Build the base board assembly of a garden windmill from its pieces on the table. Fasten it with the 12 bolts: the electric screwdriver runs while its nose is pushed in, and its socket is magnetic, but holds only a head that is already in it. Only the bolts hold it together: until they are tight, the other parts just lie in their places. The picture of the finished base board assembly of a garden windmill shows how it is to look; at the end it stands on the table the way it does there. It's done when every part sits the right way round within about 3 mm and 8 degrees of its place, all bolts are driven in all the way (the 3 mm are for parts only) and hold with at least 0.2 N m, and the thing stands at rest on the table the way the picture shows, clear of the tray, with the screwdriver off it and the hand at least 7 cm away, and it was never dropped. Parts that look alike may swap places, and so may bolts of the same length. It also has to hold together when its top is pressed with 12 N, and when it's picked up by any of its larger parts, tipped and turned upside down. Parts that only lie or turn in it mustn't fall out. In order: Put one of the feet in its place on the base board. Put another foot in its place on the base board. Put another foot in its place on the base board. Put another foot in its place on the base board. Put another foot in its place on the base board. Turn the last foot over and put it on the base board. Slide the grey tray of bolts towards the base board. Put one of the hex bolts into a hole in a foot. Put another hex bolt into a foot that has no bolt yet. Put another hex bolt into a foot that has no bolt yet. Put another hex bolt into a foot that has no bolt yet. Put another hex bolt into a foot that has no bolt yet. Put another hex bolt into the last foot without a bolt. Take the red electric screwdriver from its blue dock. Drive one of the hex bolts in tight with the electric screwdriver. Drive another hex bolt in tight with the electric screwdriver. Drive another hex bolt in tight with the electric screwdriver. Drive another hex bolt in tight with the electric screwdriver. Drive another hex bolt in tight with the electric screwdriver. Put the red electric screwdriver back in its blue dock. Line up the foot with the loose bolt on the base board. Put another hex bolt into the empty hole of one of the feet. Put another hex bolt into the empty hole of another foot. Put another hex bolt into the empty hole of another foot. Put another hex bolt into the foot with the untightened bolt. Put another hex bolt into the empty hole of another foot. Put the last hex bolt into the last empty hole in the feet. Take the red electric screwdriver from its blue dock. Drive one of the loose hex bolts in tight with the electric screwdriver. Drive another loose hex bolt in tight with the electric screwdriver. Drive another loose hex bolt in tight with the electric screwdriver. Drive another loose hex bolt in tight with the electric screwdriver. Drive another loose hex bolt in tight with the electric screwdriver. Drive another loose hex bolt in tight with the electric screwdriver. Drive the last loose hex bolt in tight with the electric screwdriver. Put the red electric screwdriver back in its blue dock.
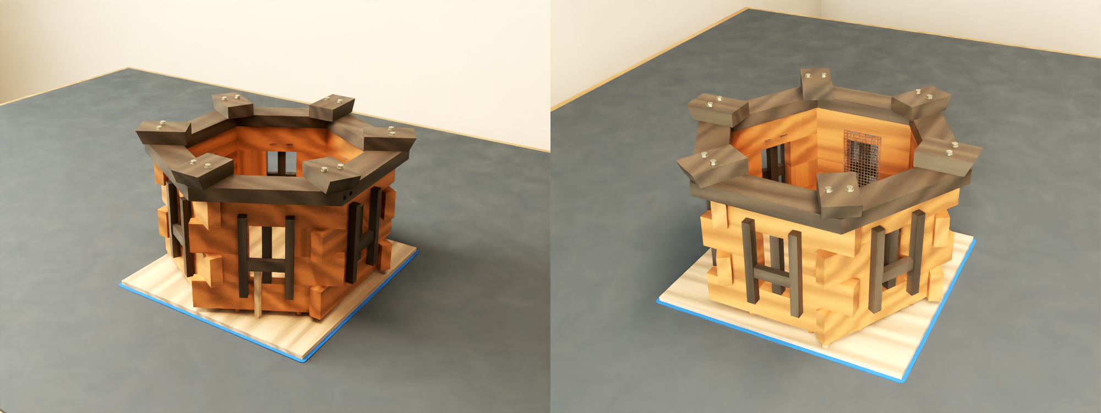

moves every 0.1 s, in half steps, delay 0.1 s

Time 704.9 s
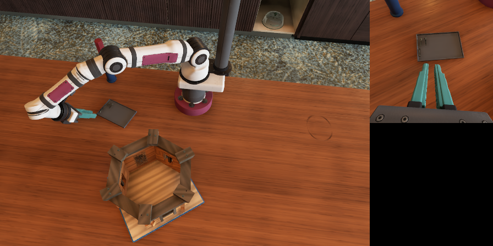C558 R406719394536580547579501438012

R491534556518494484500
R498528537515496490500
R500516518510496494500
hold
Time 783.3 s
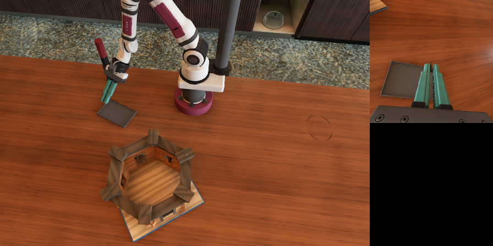C558 R417712406454572449413474542005

R537444421524472500500
R544448420524472500500
R549452419526472499500
R552458419524472500500
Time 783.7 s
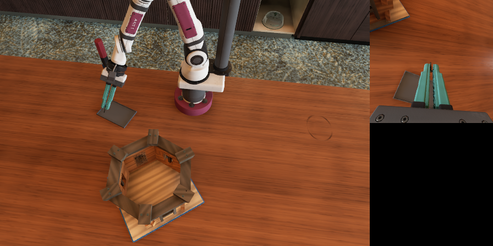C558 R424700390463582456407468519005

R556462421524474500500
R560464423524474503500
R564468424524476503500
R568472426524476503500
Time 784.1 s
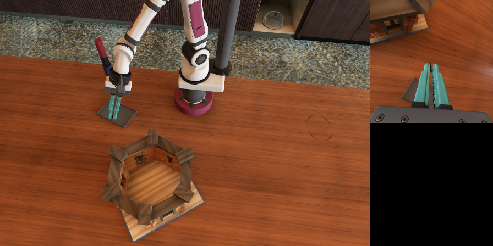C558 R435691374469589466406465495005

R572478428525476504500
R572482431525478504500
R572486431525478504500
R576490432525478504500
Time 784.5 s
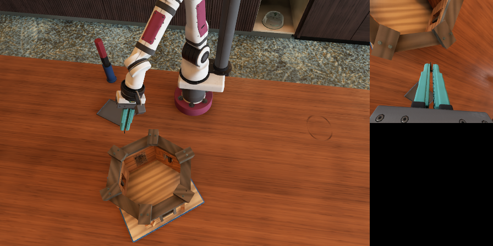C558 R449686359469593478410464474005

R579492432524478506500
R578492434524480506500
R576494435525480507500
R575494434527480506500
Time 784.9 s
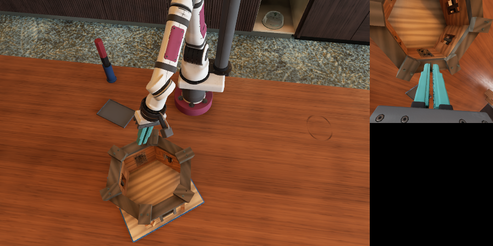C558 R464683345466594491417466455005

R575494434525482504500
R576496432525482504500
R575496431525480507500
R572496428527480506500
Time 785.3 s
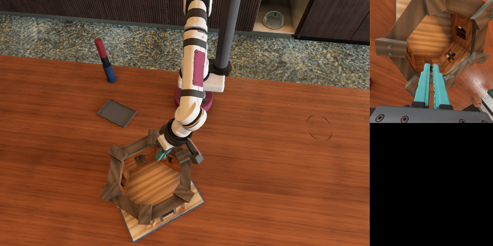C558 R482680329461592505427473437006

R568496426527480506500
R561500427527480506500
R551504434525482504500
R534510451521484503500
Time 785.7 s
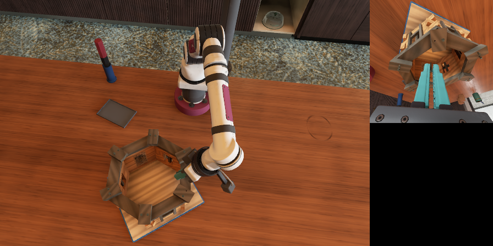C558 R494679315456589516437483424006

R520516469515488502500
R509520484510492502500
R505520493
R501516499
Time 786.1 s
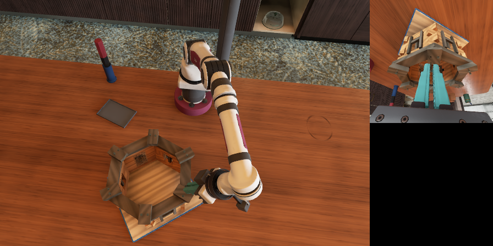C558 R499682307453585523444491417006

R500510500
hold
hold
hold
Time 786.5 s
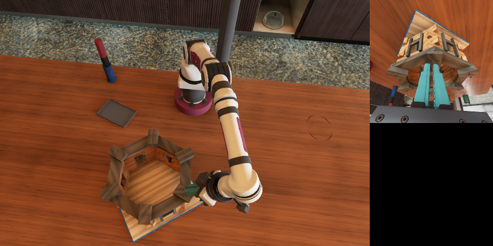C558 R499684307453585523444491417006

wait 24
R500502500
hold
R500502500
R500502500
R500504500
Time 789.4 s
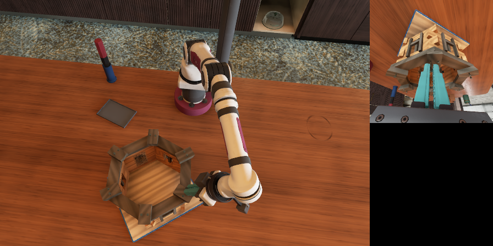C558 R499684307453585522444491417006

hold
R500502500
R500502500
R499504501
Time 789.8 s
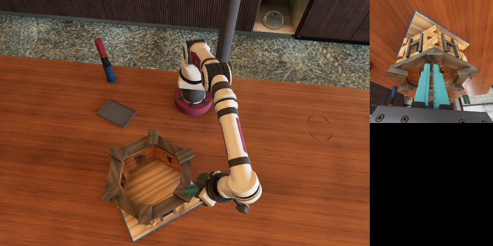C558 R499685307453585522444491417006

hold
R500502500
hold
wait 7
R500504500
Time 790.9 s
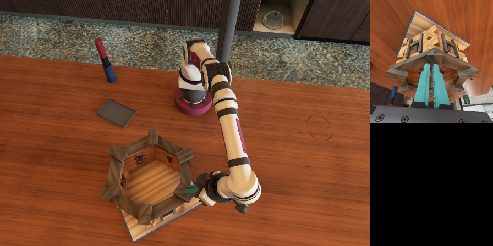C558 R499685307453585523444491417006

R500508500
R500510500
R500510500
R500508500
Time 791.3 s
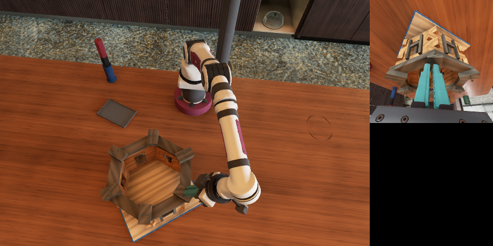C558 R499687307453585523444491417006

R500506500500498500515
R500502500500498500506
R500500500
hold
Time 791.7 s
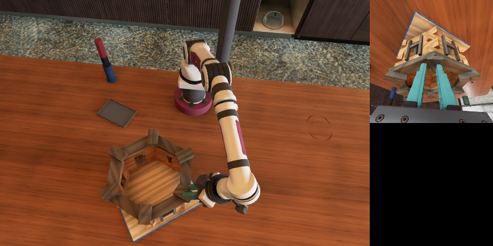C558 R499688307453585522445491417012

hold
hold
hold
hold
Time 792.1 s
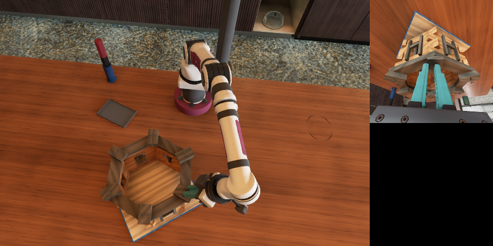C558 R499688307453585522445491417012

hold
hold
hold
hold
